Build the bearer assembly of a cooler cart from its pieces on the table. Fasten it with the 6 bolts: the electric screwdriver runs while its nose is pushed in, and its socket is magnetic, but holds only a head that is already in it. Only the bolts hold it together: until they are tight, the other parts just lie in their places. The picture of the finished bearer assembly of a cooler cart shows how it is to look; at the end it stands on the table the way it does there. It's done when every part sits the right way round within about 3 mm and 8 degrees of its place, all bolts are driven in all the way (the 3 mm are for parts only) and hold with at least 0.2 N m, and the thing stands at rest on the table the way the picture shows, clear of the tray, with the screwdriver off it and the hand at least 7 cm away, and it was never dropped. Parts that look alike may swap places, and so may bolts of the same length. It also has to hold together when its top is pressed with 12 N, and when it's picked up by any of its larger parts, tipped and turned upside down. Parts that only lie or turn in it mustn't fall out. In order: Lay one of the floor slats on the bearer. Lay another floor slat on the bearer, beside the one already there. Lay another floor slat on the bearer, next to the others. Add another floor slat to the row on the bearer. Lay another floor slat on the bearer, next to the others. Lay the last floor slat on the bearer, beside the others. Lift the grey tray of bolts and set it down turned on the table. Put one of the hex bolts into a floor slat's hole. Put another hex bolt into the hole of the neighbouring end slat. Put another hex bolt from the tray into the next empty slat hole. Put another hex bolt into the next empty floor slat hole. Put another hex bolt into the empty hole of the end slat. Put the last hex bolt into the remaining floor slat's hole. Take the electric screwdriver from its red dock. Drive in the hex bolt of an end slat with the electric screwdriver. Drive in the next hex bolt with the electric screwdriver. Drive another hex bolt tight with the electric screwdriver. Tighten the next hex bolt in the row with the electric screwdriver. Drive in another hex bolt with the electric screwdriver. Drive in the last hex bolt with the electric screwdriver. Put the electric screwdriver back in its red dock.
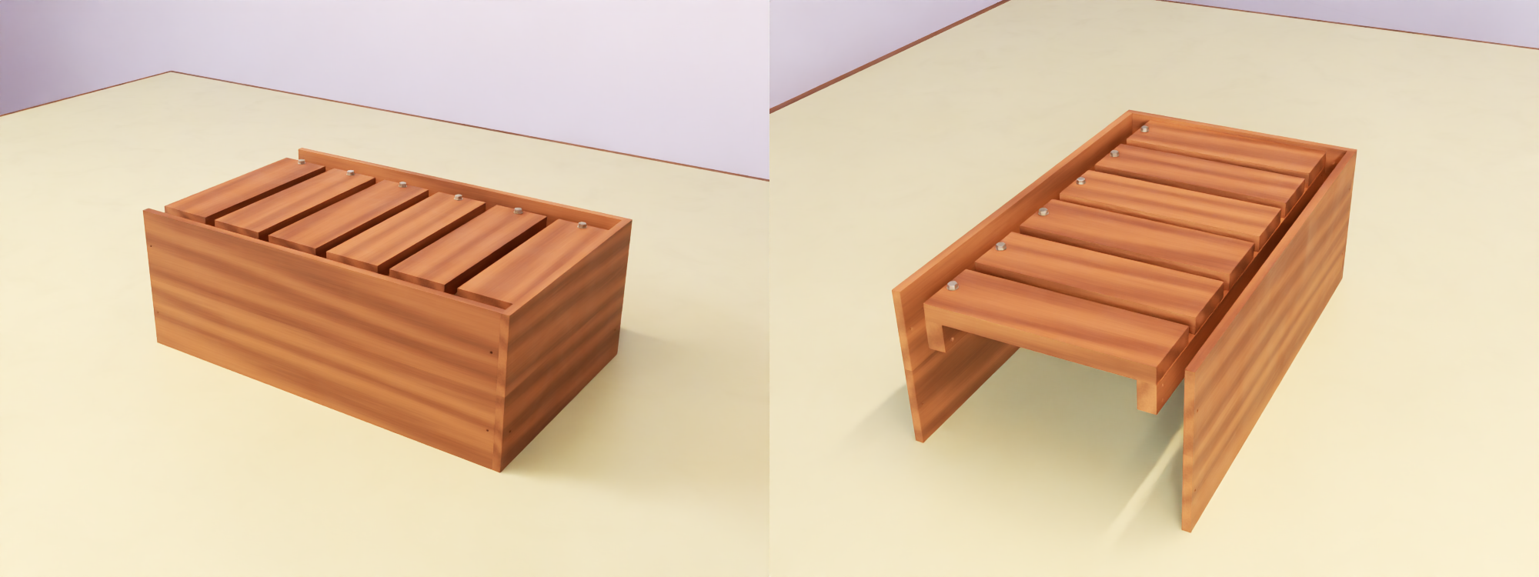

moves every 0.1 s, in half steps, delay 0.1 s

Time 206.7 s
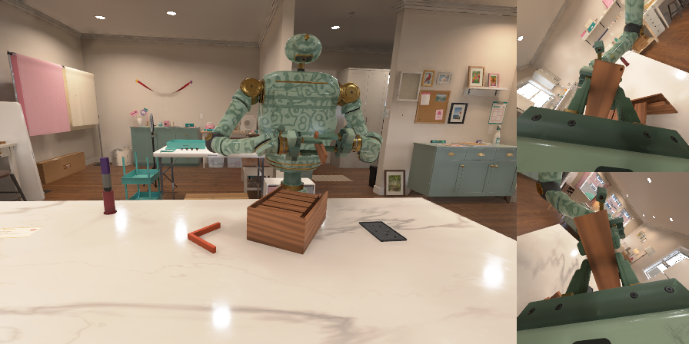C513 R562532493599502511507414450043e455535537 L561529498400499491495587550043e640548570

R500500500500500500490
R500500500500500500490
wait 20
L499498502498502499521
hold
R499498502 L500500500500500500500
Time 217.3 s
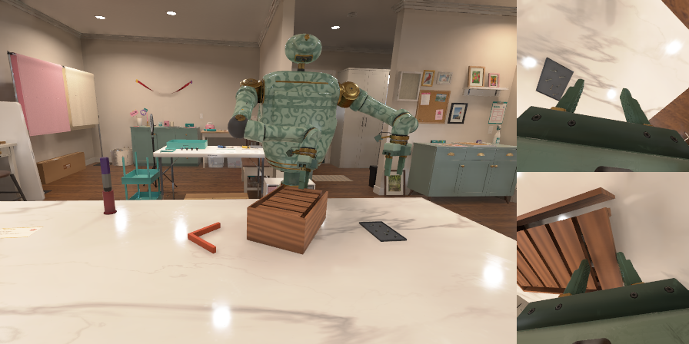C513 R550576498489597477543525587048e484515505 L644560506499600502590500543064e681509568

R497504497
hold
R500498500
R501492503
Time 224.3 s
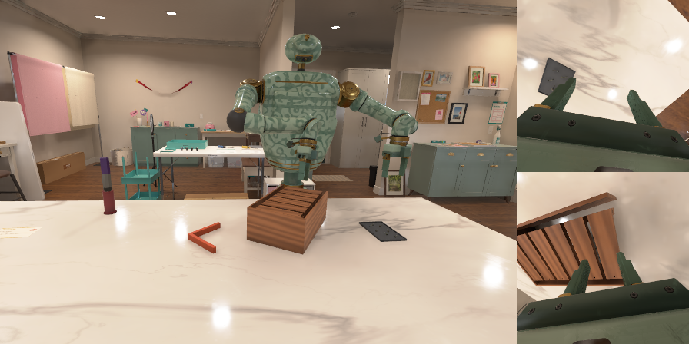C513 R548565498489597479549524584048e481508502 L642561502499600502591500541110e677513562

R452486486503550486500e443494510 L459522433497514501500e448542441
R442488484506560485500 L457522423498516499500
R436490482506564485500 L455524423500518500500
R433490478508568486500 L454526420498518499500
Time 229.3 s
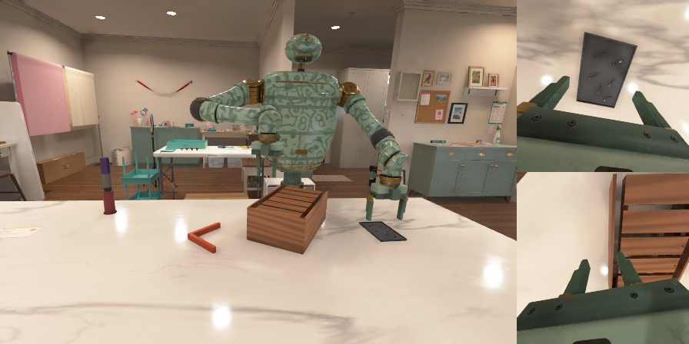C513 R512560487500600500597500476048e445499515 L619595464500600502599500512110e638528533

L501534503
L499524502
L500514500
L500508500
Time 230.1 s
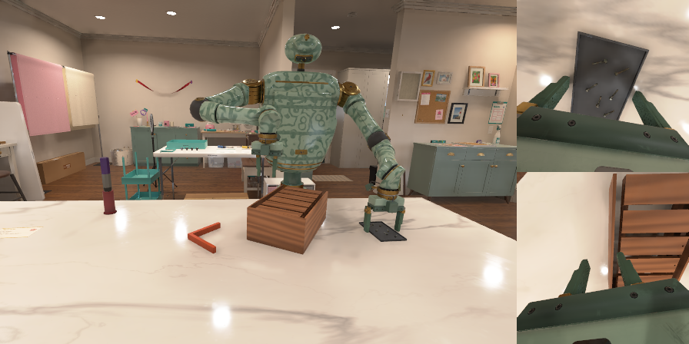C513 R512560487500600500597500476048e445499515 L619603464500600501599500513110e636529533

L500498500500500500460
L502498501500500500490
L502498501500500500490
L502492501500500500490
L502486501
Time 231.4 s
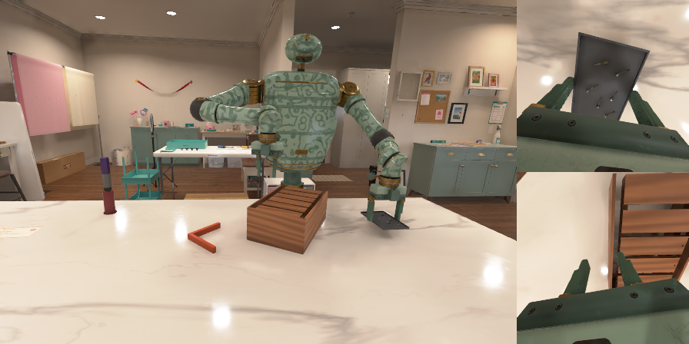C513 R512560487500600500597500476048e445499515 L619592464500600502599500512096e640528533

hold
hold
hold
L499492502
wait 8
L499492502500498500500
L500488506500496500500
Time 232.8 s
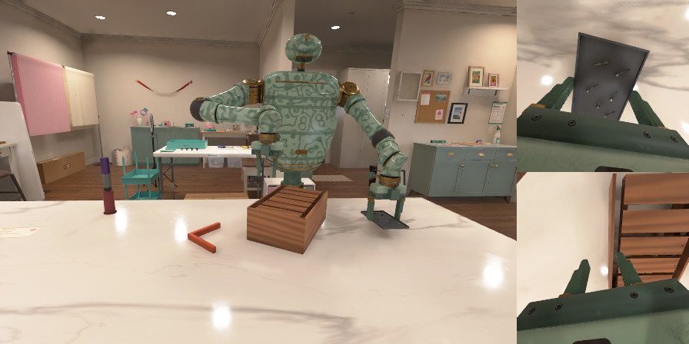C513 R512560487500600500597500476048e445499515 L619592464500600502599500513096e640528533

L500486517500488500500
L499488530500478500500
L500492545500464500500
L497496557500454500500
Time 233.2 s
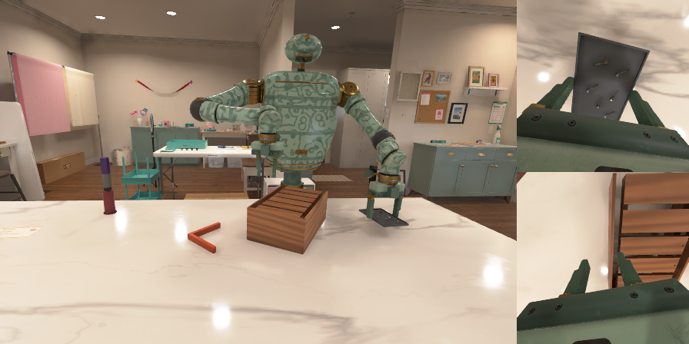C513 R512560487500600500597500476048e445499515 L619590469500600501597500525096e645530538

L497500569500444500500e528528556
L496504576500440500500
L499506581500438500500
L499504581502438501500
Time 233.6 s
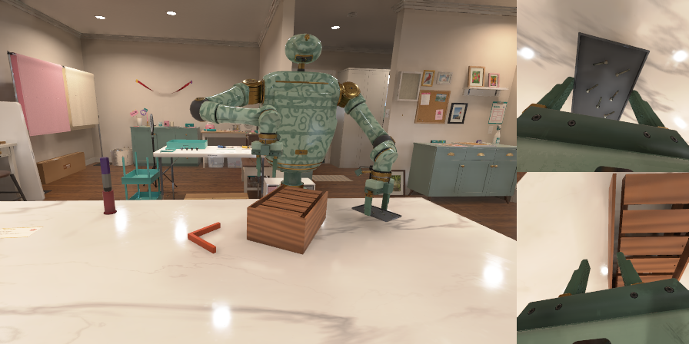C513 R512560487500600500597499476048e445499515 L618591484499600501578500562096e651535551

L498504583502436501500
L497504580500436500500
L499506581500436500500
L499508579502438501500e517510567
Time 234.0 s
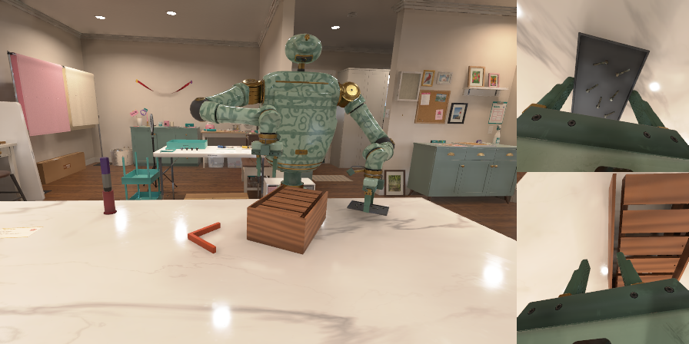C513 R512560487500600500597499476048e445499515 L618593501499600500540500592096e657538564

L500510573502444501500
L500510566500450500500
L499510551500460500500
L499512536502472501500
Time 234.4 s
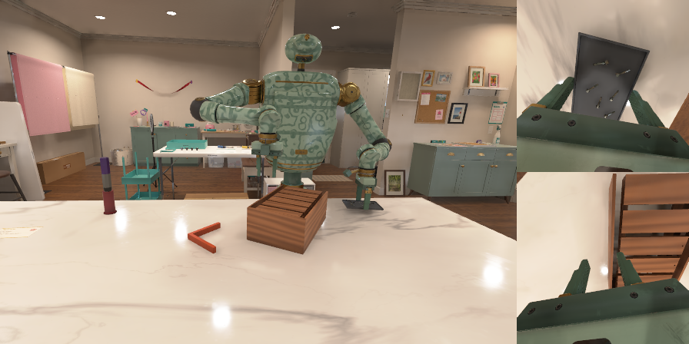C513 R512560487500600500597499476048e445499515 L618596516499600500501500600096e659539576

L500510522502484501500
L500506511500494500500
L500502504
hold
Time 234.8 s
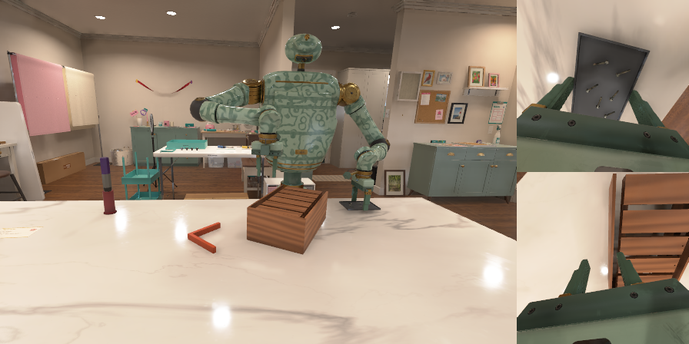C513 R512560487500600500597500476048e445499515 L618599520499600501490499600096e659539579

hold
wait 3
L498498499
L497502501
L499504502
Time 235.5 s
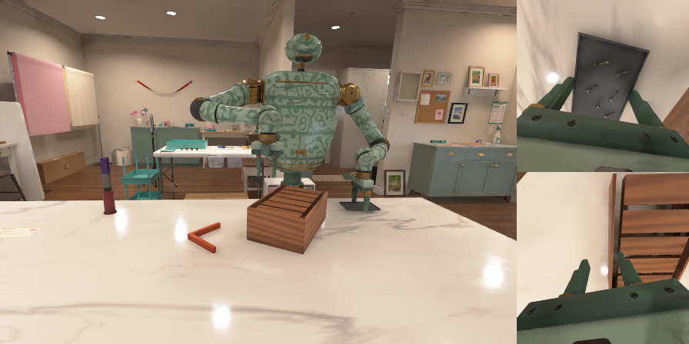C513 R512560487500600500597500476048e445499515 L618600520499600501491499600096e658540579

L499506502
L499504502
L499502502
L500500500
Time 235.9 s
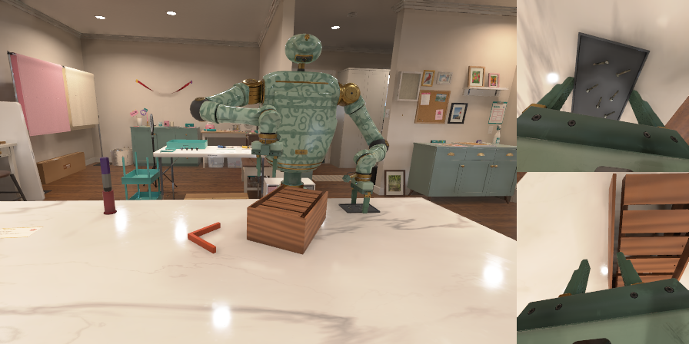C513 R512560487500600500597500476048e445499515 L618602520499600501491499600096e658540579

hold
hold
L497500501500500500514
hold
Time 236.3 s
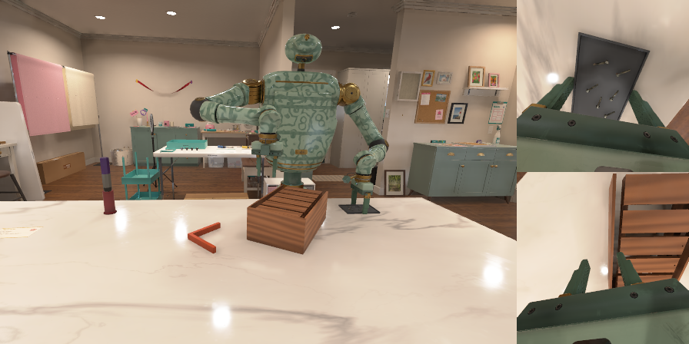C513 R512560487500600500597500476048e445499515 L618603520499600500491499600096e658540579

L499500502
hold
hold
L502494501
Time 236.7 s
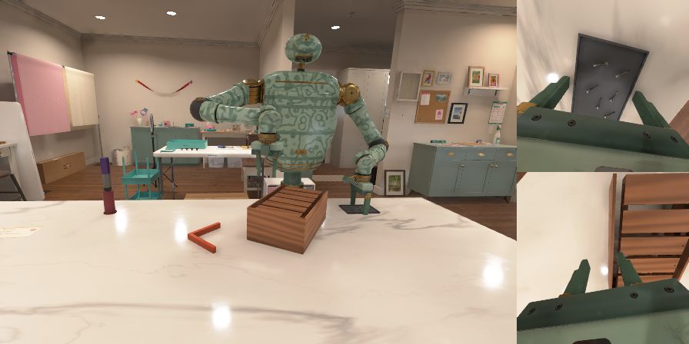C513 R512560487500600500597500476048e445499515 L618603520498600500491499600110e658540579

L502486501
L500472500
L501460503
L506444500
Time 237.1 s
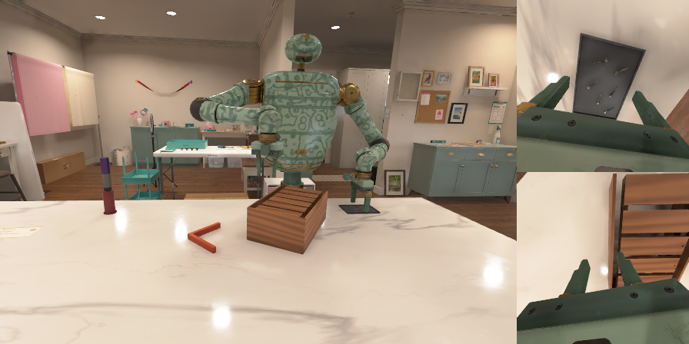C513 R512560487500600500597500476048e445499515 L618597520499600500491499600110e660539579

L509432499e521482491
L511424500
L512428502
L509446504
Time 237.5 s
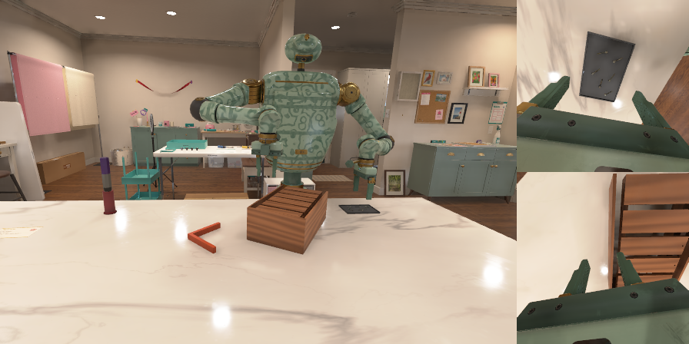C513 R512560487500600500597500476048e445499515 L620583520499600500491500600110e665534576

L506464502
L502482501
L500494500
hold
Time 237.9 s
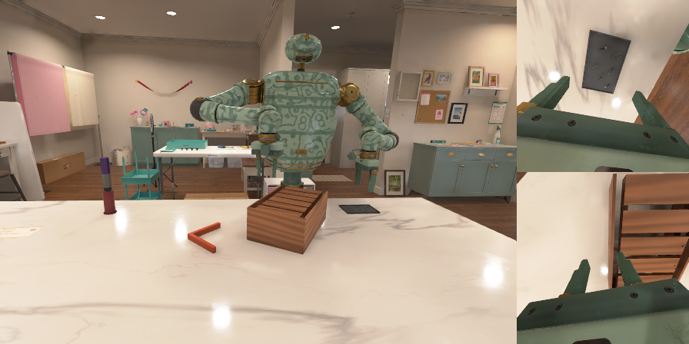C513 R512560487500600500597500476048e445499515 L621578520499600501491499600110e667531574

hold
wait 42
L500500500500498500500
L499502502502494501500
L497502501505486504460
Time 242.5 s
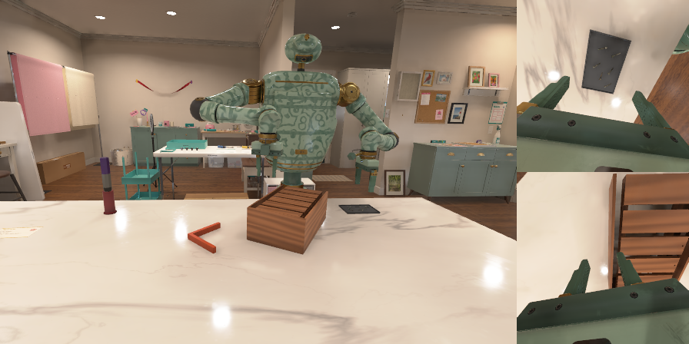C513 R512560487500600500597500476048e445499515 L621578521498600502487498599108e667531574

L495506502509476505460
L492510503512464507460e492506493
L490512505518454509460
L488514504522446511466
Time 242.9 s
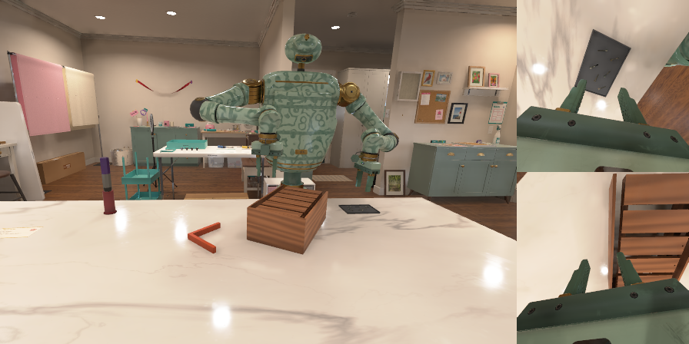C513 R512560487500600500597500476048e445499515 L619580521492599509465488593029e666532573

L488514504524442509500
L488514504528442506500e494504489
L490514505528442505500
L488514504529442503500
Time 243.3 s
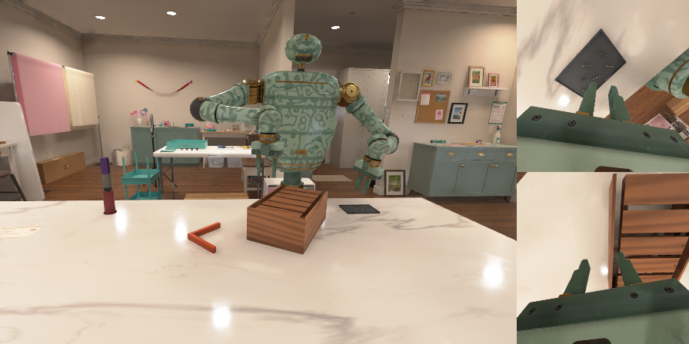C513 R512560487500600500597500476048e445499515 L616583522480595523431470565022e665532570

L487514506532444500500
L487514506533446498500
L490514505536446497500
L490514505536446495500e491502484
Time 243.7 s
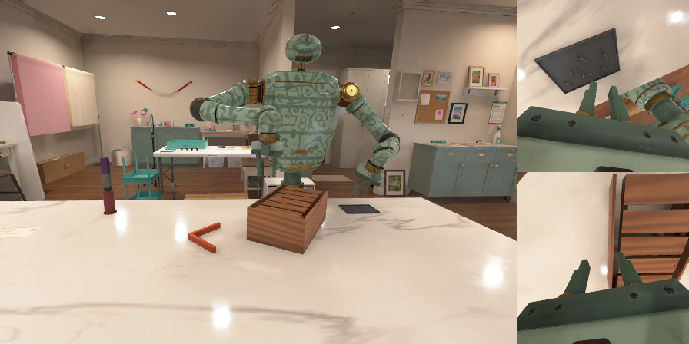C513 R512560487500600500597500476048e445499515 L614586523469588536411460522022e664532566

L490512505537448493500
L488512504540450492500
L488514504543452489500
L490514503542454486500
